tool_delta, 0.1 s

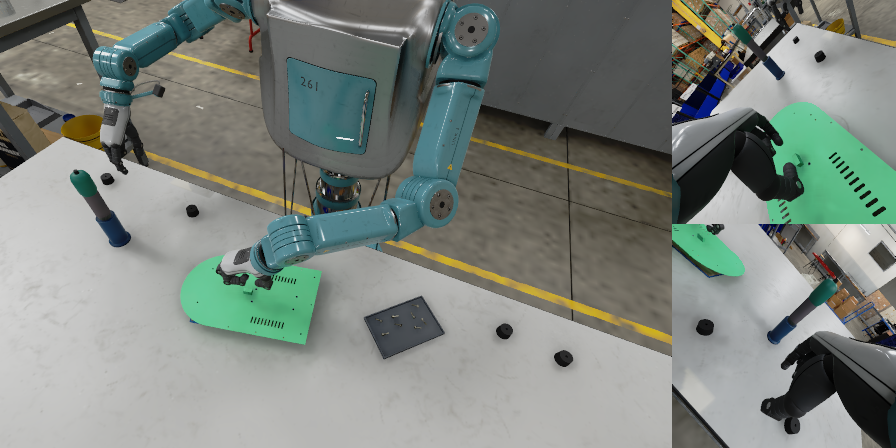R -471 627 695, 1 100 4, -22 5 -97, 35, tips 15 12 125, 16 80 126, 6 43 74. L -140 668 378, 1 100 -3, 99 -2 -17, 19, tips 17 -23 106, 17 -71 107, 6 -44 74. Base. Camera 1490, 5 77 64, 100 -7 0

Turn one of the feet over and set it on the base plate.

R452499514497499491477t501520497i501479497m500500497 L500500495500500500501i500500500m500500500 B500500500
